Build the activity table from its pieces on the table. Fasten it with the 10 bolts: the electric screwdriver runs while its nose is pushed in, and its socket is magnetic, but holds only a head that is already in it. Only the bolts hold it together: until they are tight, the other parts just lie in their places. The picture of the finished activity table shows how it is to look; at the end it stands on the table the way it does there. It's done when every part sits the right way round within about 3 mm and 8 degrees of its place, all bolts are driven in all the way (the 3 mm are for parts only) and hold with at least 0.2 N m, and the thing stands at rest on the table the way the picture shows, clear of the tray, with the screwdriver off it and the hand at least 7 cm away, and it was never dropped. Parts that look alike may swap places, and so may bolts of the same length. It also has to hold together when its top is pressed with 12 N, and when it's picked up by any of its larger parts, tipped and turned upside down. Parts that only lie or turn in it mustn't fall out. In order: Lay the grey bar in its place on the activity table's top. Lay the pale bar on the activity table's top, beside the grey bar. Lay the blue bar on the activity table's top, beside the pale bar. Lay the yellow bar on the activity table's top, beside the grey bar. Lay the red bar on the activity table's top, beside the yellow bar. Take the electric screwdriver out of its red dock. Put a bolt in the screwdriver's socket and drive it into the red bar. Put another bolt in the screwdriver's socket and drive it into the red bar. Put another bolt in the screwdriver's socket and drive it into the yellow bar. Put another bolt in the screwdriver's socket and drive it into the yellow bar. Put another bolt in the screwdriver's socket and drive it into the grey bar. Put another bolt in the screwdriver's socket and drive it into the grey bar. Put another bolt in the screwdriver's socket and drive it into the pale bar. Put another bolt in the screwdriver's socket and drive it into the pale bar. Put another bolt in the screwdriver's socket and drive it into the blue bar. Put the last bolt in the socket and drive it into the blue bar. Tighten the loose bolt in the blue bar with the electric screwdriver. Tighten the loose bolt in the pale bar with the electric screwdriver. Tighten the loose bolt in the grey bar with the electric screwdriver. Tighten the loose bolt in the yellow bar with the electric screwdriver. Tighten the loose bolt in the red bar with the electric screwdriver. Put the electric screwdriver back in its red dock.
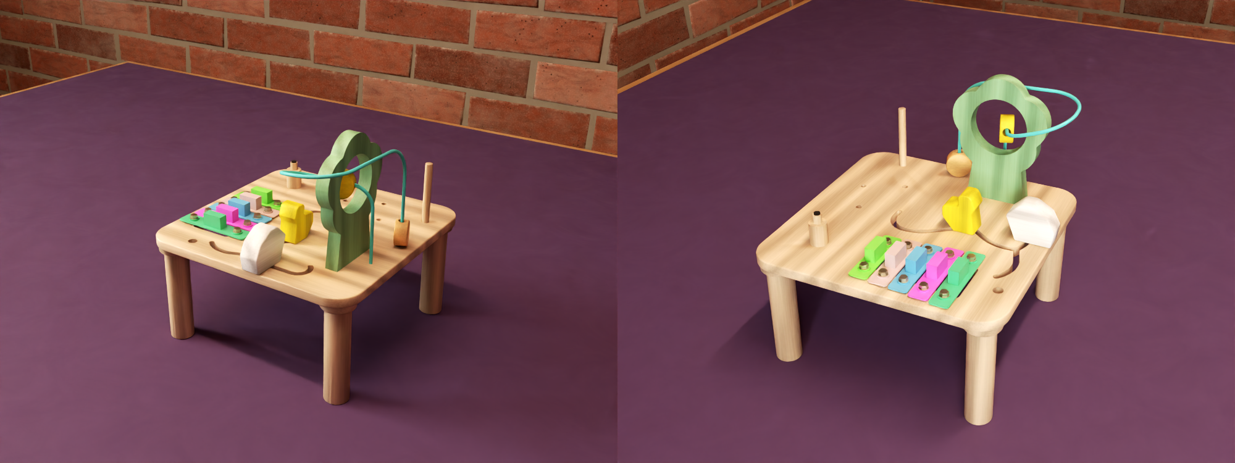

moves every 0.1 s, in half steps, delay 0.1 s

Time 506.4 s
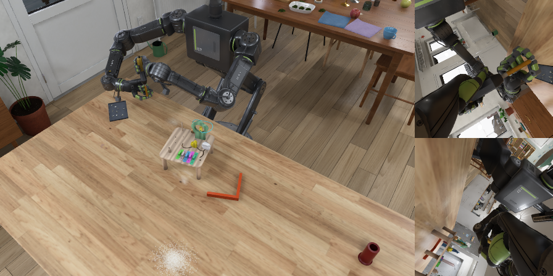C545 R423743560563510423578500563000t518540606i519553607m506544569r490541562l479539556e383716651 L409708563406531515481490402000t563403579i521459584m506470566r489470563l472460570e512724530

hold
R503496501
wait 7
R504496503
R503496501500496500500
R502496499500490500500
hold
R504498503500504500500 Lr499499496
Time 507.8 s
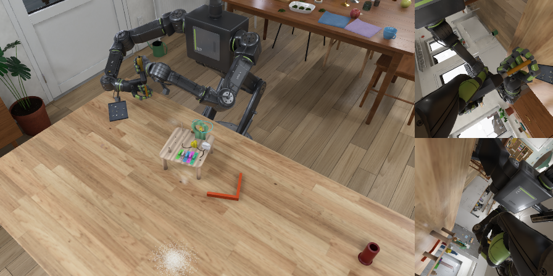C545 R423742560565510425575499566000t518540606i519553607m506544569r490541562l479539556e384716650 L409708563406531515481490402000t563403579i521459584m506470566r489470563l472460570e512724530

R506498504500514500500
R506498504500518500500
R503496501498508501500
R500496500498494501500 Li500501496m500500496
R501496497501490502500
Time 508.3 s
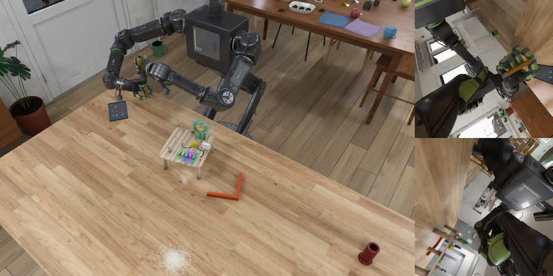C545 R423742560559510420580500559000t518540606i519553607m506544569r490541562l479539556e383716654 L409708563406531515481490402000t563403579i521459584m506470566r489470562l472460570e512724530

R504498498501492502500
Ll500500498
R504498503500498500500
Li500501496
hold
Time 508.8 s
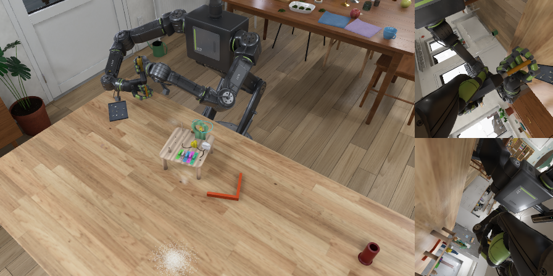C545 R423742560564510424577500564000t518540606i519553607m506544569r490541562l479539556e383716651 L409708563406531515481490402000t563403579i521460584m506470565r489470562l472460570e512724530

Lr500499496
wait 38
Ri500499500
Rt500498500i500502500
Rt500496500i500504500 Li500501496
Rt500496500i499505500
Ri499504500m500500502r500500502l500500502
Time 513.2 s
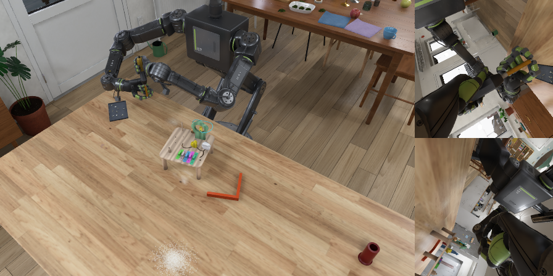C545 R423742560564510424577500564000t517537606i519556607m506544569r490541562l479539556e383716651 L409708563406531515481490402000t563403579i521460583m506470565r489470562l472460570e513724530

Rt500498500
Rt500498501m500500502
Rm500500502r500500502l500500502
R502498504m500500502
R497500508i500501500m500500502r500499501
R493504513r500499501
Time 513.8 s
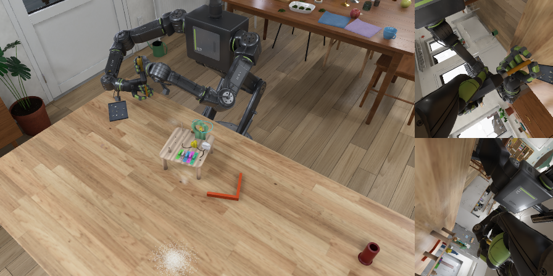C545 R423742560564510424577500564002t517534606i518559607m507543573r490541565l479539559e383716651 L409708563406531515481490402000t563403579i521460583m506470565r489470562l472460570e512724530

R488508517 L505490497499498498500
R485510523 L511472490495496496500
R481510525501500502500t500501499i500499500 L520462474493494495500
R480510519508502507500t500502499m500500499r500500498l500500499 L535472451490490494500
R479512511515504512500m500500498r500500497l500500498 L549486433489488492500
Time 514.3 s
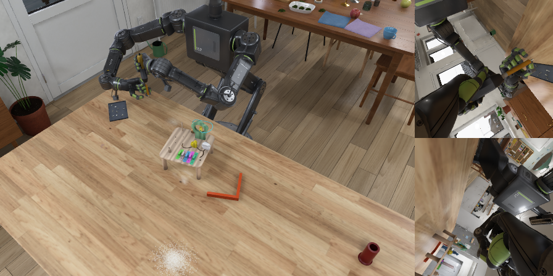C545 R418745566564511424577500564002t517534606i518560608m507543574r490540566l479539559e383717655 L411703559406534511484487402000t563403579i521460583m506470565r489470562l472460570e513720528

R473512509522506516500m500500497l500500497 L555494423492488493500e552482474
R466516513526508520500r500501498 L555498423492488493500
R463518515528508524500i500499500m500500498 L551502424492488493500
R462518517530508523500 L550504427492488493500
R462518517531508520500t500499501m500500502r500500502l500500502 L554504425494486492500
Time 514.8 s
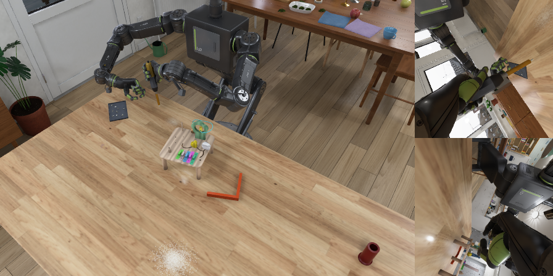C545 R409751569554538425581500559000t517536606i518559608m507543570r490541562l479539556e382711657 L425703538408540497494479402000t563403579i521460583m506470565r489470562l472460570e527716522

R462520517531508520500 L557502422495486494500
R463520515531508520500 L558502421495486494500e554490488
R463520515531508520500m500500502r500500502l500500502e498474487 L558502421495486496500
R463520516531508520500m500500502 L558502419495484496500
R461520515531508520500r500499501 L556502420495484496500
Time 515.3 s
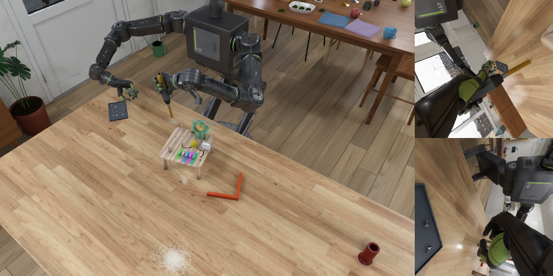C545 R397758574539567437585499553001t517535606i518558608m507543573r490541565l479539559e381705656 L440705516411543483506475403000t563403579i521460583m506470565r489470562l472460570e541714519

R463526516532508519500 L556504420495484496500m499499496
R463520515532508519500 L554500421496484497500
R463520515533510517500 L554498421496484497500
R463518515533510517500 L552504426496484497500
R463522515533508517500 L547516433496484497500
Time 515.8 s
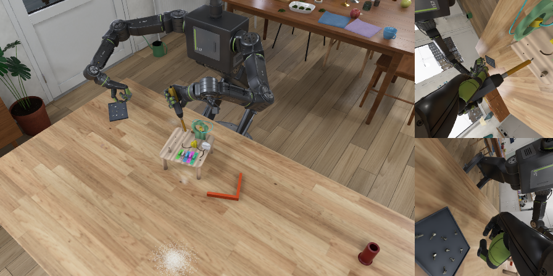C545 R386766578522588459589499545001t517535606i518558608m507543574r490540566l479539560e381701650 L454706494416544469520471406000t563403579i521460583m505470565r489470562l472460570e551713518

R462522513531508518500 L540532446499484498500e530506505
R463524512533508517500 L528542463499486498500
R467524510532508515500 L518548478499488498500
R472528507531508513500 L510544488497492499500i500501496
R479526504527506513500 L506532495498494501500
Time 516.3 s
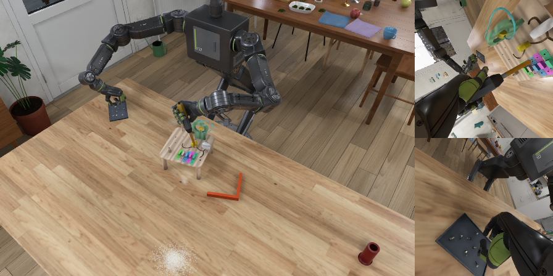C545 R375773582506599486592499538001t517535606i518558608m507543574r490540566l479539560e384701638 L462717481421544458531470410000t563403579i521460583m505470565r489470562l472460570e559715520

R490524503521504510500 L504514500500496500500
R499518503514504506500
R504508503506502504500
hold
hold
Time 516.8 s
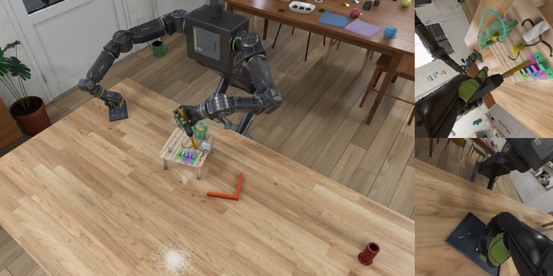C545 R373778583500600501594500535001t517535606i518558608m507543574r490540566l479539560e388705629 L463720481422544456533469411000t563403579i521460583m505470565r489470562l472460570e561718521

L499496503
hold
hold
hold
hold
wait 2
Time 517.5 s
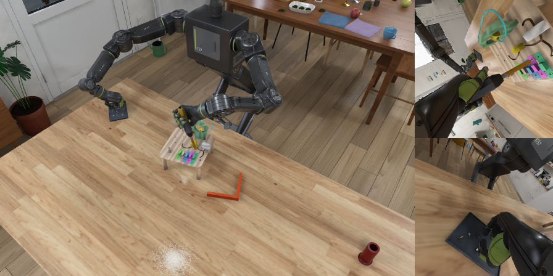C545 R373778583500600500594500535001t517535606i518558608m507543574r490540566l479539560e388705629 L463720481422544456533469411000t563403579i521460583m505470565r489470562l472460570e561718521

hold
hold
hold
hold
hold
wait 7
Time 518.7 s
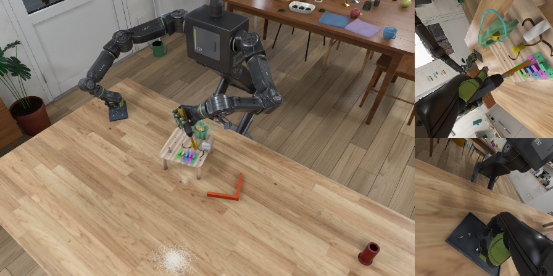C545 R373778583500600500594500535001t517535606i518558608m507543574r490540566l479539560e388705629 L463720481422544456533469411000t563403579i521460583m505470565r489470562l472460570e561718521

hold
hold
hold
hold
hold
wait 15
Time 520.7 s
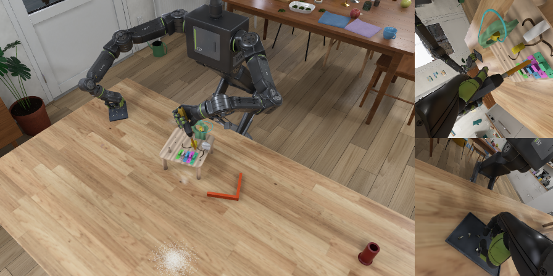C545 R373778583500600500594500535001t517535606i518558608m507543574r490540566l479539560e388705629 L463720481422544456533469411000t563403579i521460583m505470565r489470562l472460570e561718521

hold
hold
hold
hold
hold
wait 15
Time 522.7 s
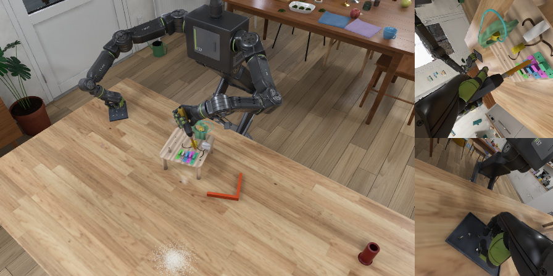C545 R373778583500600500594500535001t517535606i518558608m507543574r490540566l479539560e388705629 L463720481422544456533469411000t563403579i521460583m505470565r489470562l472460570e561718521

hold
hold
hold
hold
hold
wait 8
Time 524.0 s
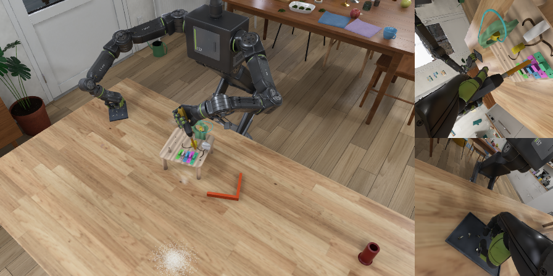C545 R373778583500600500594500535001t517535606i518558608m507543574r490540566l479539560e388705629 L463720481422544456533469411000t563403579i521460583m505470565r489470562l472460570e561718521

hold
hold
hold
hold
hold
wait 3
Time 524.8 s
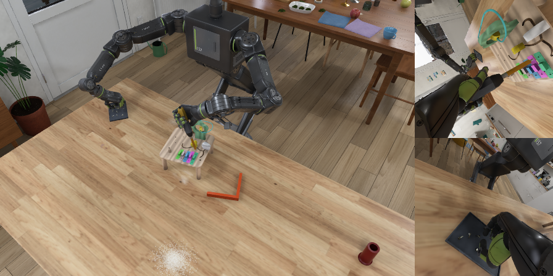C545 R373778583500600500594500535001t517535606i518558608m507543574r490540566l479539560e388705629 L463720481422544456533469411000t563403579i521460583m505470565r489470562l472460570e561718521

hold
hold
hold
hold
hold
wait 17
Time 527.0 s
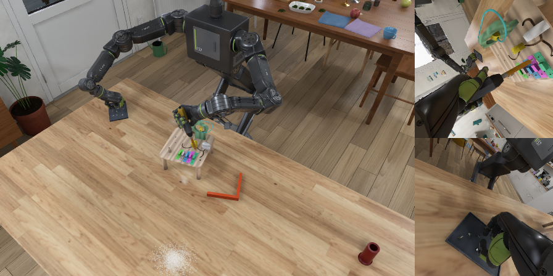C545 R373778583500600500594500535001t517535606i518558608m507543574r490540566l479539560e388705629 L463720481422544456533469411000t563403579i521460583m505470565r489470562l472460570e561718521

hold
hold
hold
hold
hold
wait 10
